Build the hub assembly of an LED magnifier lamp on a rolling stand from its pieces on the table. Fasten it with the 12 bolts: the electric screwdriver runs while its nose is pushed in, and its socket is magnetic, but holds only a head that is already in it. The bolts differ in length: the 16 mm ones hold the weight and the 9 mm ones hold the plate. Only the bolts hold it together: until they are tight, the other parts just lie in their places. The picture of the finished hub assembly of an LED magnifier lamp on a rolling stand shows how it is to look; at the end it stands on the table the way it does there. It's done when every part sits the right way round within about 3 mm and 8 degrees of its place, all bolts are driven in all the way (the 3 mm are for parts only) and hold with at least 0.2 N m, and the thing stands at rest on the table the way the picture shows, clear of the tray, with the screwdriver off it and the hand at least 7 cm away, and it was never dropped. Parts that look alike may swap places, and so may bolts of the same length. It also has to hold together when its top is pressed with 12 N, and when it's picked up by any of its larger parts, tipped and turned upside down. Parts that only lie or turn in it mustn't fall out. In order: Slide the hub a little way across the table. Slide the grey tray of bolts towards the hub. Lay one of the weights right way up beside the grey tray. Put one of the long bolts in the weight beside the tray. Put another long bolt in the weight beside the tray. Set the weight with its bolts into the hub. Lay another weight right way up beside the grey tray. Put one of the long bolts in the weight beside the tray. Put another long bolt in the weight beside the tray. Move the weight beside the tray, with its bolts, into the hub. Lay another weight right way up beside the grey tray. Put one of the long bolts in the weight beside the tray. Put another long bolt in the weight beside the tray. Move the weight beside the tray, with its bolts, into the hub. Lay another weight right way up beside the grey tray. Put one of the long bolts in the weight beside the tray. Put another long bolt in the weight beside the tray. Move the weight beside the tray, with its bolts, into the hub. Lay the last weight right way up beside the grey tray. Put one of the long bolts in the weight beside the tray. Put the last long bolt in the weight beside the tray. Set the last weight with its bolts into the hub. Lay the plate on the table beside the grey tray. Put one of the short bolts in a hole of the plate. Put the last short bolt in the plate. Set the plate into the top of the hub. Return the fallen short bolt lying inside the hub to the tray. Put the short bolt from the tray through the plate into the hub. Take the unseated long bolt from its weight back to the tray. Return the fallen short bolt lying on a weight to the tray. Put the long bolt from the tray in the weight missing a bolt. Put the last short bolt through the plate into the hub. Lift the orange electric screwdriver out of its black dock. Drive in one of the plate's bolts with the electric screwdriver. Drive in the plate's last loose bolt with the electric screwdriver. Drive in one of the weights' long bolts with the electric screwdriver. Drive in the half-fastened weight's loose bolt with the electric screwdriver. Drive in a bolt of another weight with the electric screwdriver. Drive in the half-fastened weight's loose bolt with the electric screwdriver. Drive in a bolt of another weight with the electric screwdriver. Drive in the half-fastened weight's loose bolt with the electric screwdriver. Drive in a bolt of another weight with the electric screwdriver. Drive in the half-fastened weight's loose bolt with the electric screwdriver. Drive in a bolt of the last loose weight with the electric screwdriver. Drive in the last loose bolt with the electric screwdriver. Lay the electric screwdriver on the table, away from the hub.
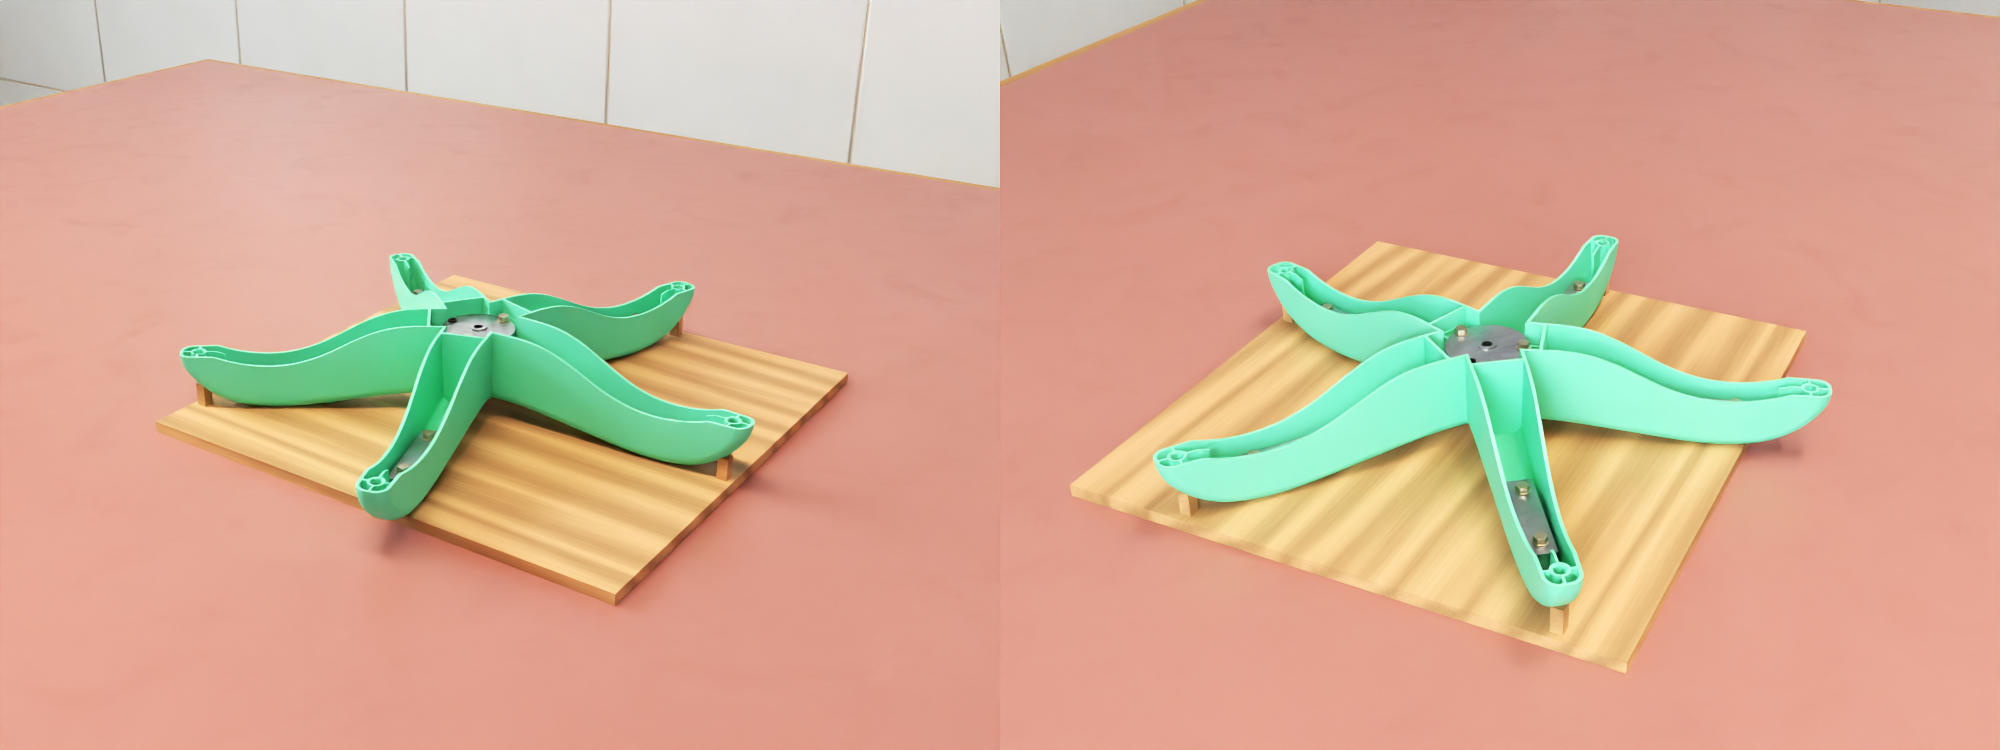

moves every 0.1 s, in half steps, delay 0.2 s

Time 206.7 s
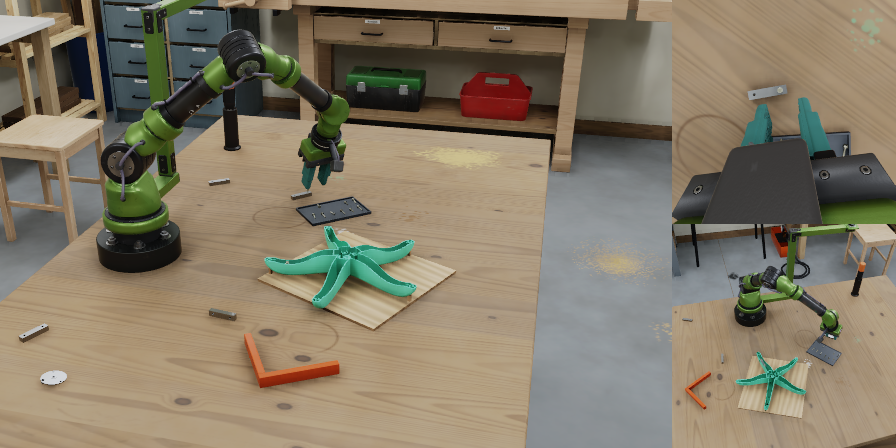C526 R487696702483593531586499551032e453599636

R518502476469500482500
R517500478470500484500
R517498478470500484500
R518498476469500482500
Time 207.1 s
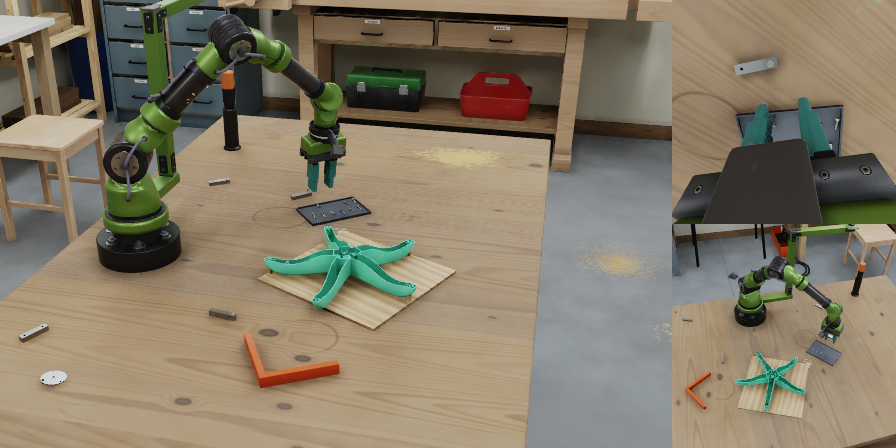C526 R491696697496600509587499550032e449595645

R518500476469500482500
R517498478468500483500
R517498478468500483500
R517496478469502482500
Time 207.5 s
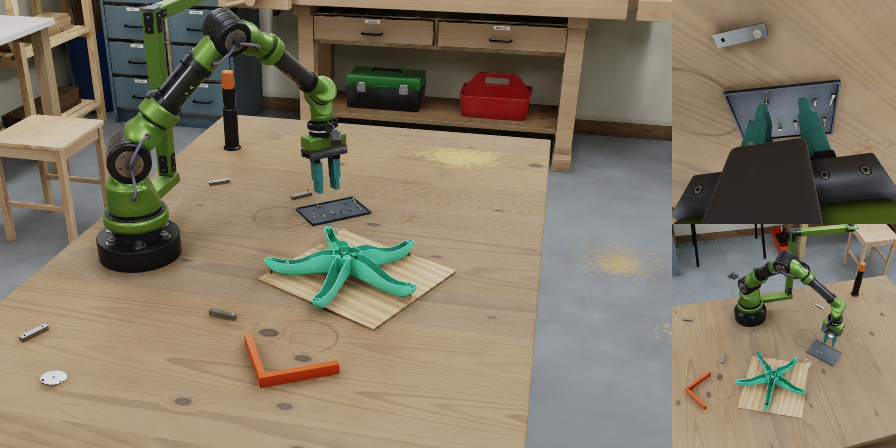C526 R495696691509599485587500550032e446595654

R517496478469502482500
R516496477470500484500
R516496477470500484500
R517494478468500483500
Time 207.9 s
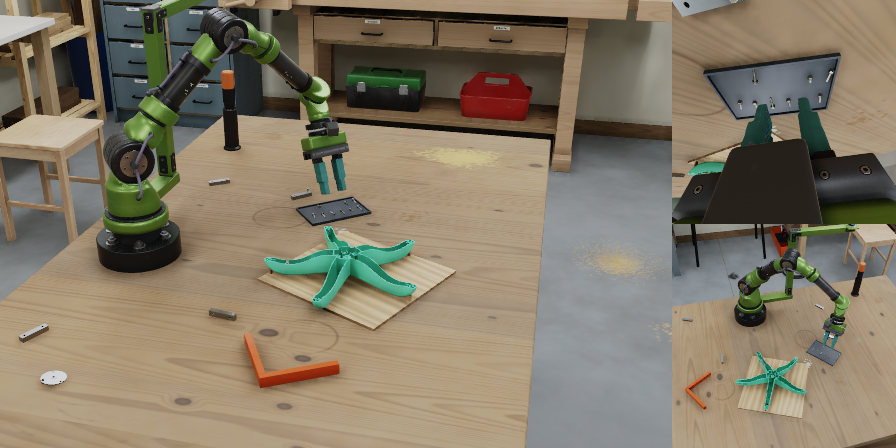C526 R499695686521590462587500549032e444597663

R516494479471500483500
R514494483476500486500
R511496488481500489500
R506498494487500494500
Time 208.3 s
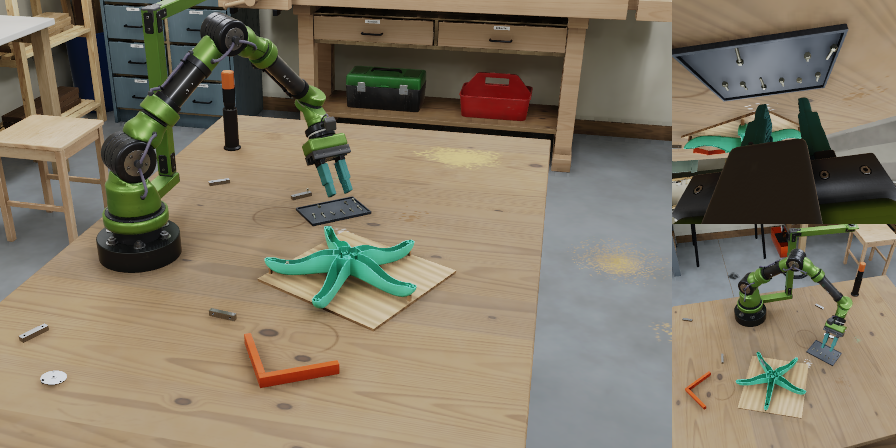C526 R502694682531578445587500549032e443600669

hold
R500500500
R498500499
hold
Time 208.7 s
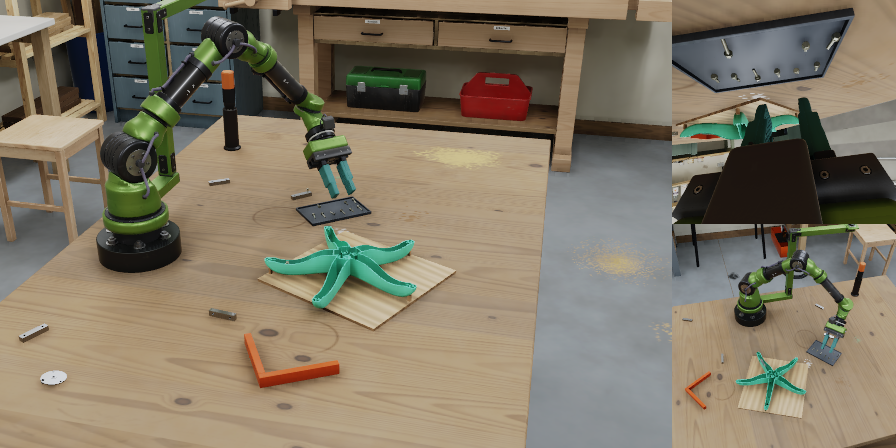C526 R504693680534571438587501549032e443602673

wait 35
R500502500500500500478
R500506500
R500512500
R500518500
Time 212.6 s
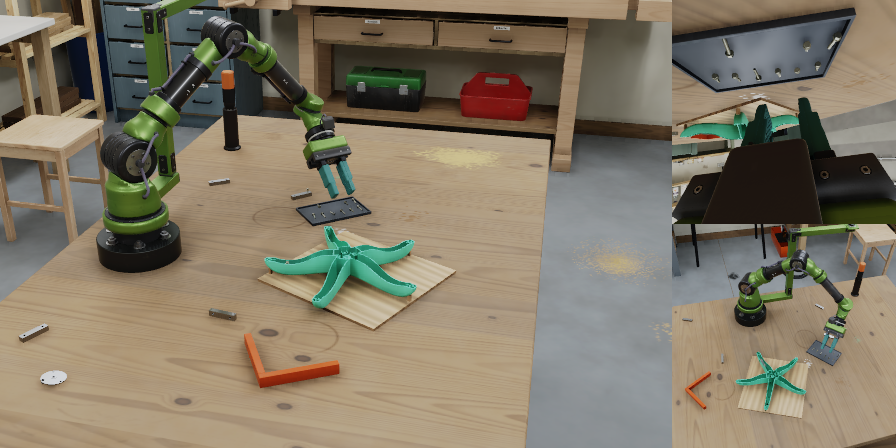C526 R503694680534571438587501549032e442602673

R500518500
R500516500
R500516500
R500516500
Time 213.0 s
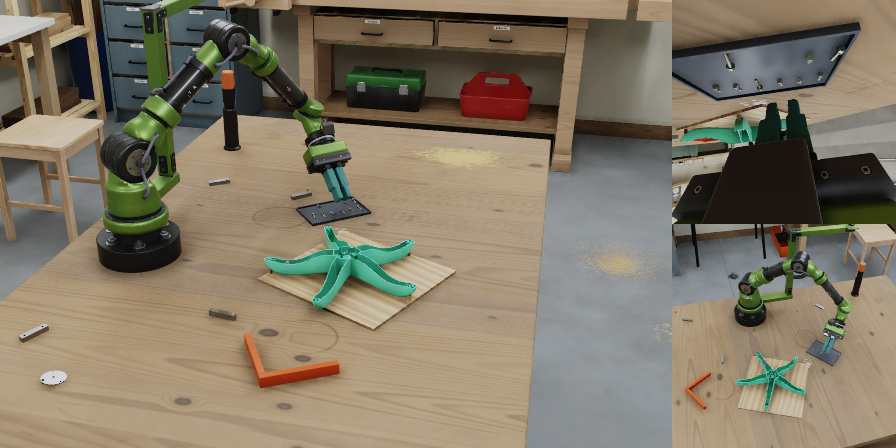C526 R503697680534571438587501549010e444604674

R500514500
R500510500
R500508500
R500508500
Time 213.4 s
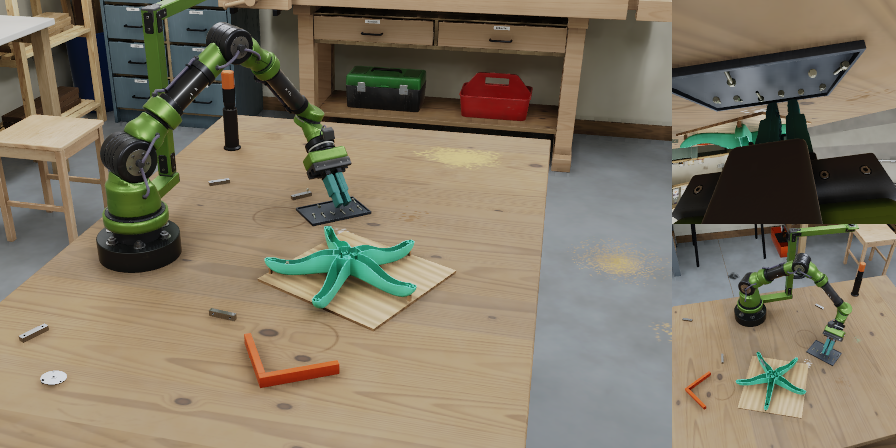C526 R503700680534571438587501549010e445606675

R500508500
R500508500
R500508500
hold
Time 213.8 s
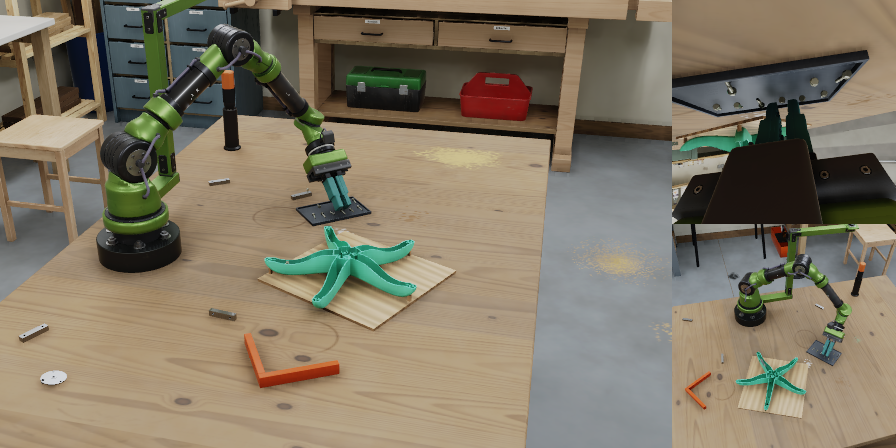C526 R503702680534571438587501549010e445607676

R500502500500500500490
hold
hold
hold
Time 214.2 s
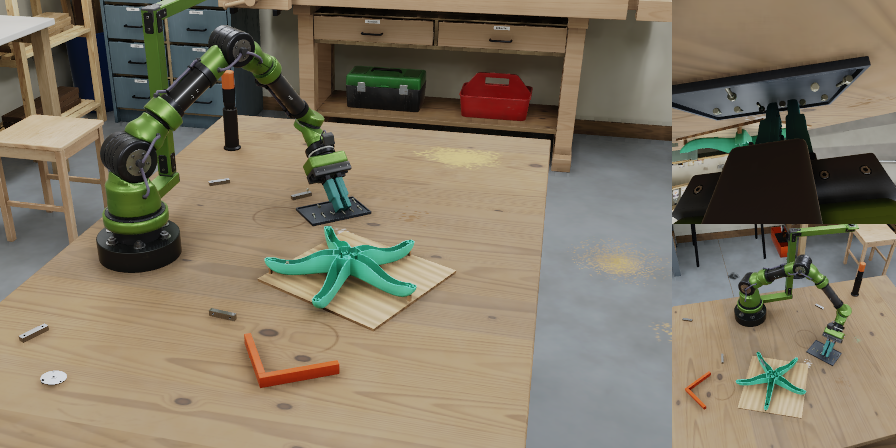C526 R503703680534571438587501549010e445607676

hold
hold
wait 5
Re482498519
hold
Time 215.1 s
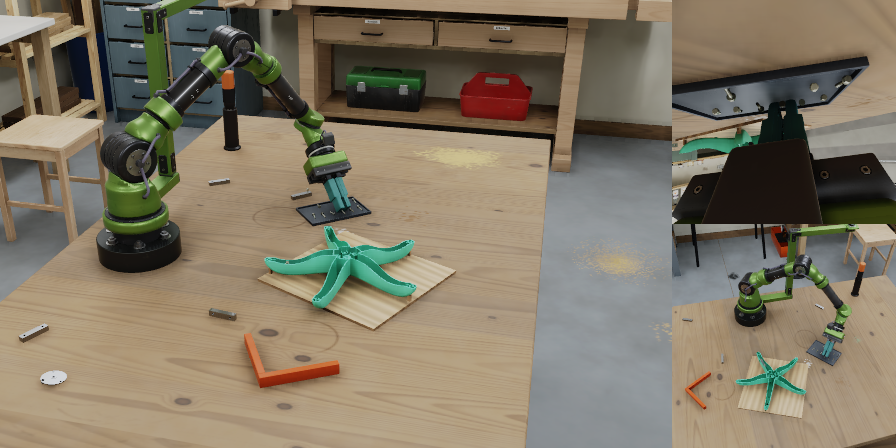C526 R503703680534571438587500549006e445607676

hold
hold
R500498500
R500478500
R499458502503500502500
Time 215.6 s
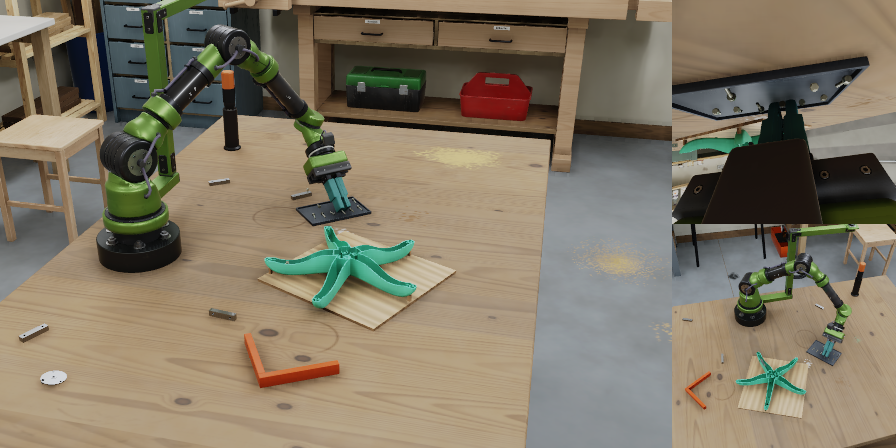C526 R503703680534571438587501549006e443607678

R490462508514500507500
R482476512523500513500
R478492514528500516500
R477502516531500518500
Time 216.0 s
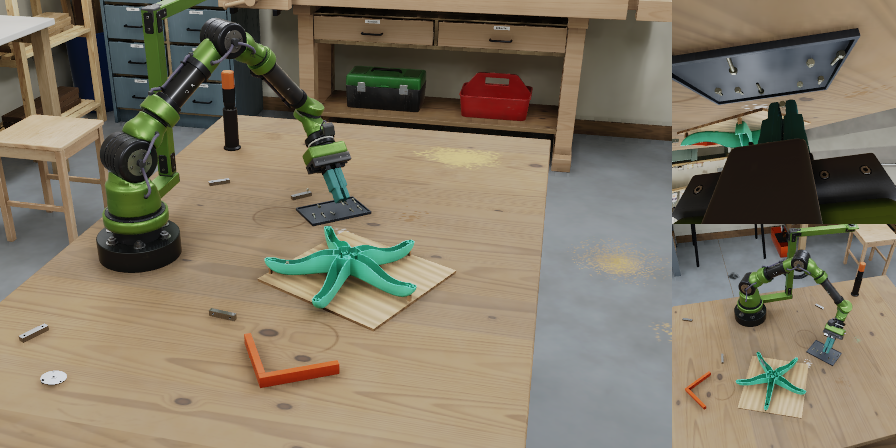C526 R502696682532576443587500549006e441600672

R478506519532500517500
R478506519532500517500
R475506519531500518500
R475504519531500518500
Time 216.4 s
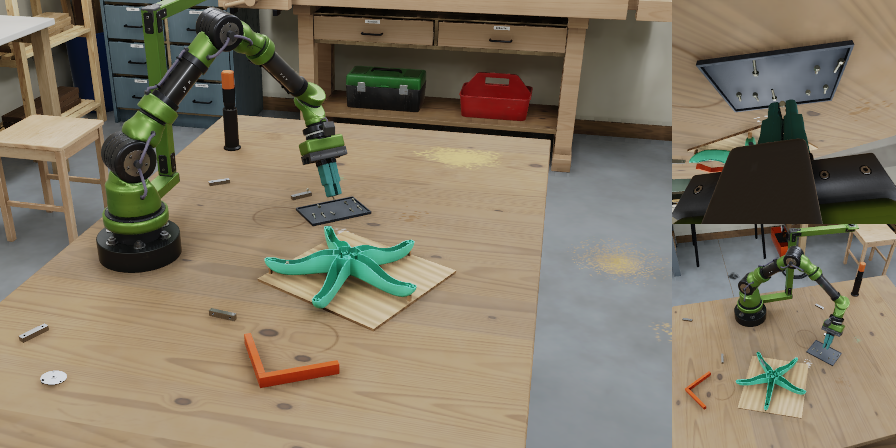C526 R497696685522589460587500549006e441596665

R476504518532500517500
R476504518532500517500
R475502519531498518500
R477502520531498518500
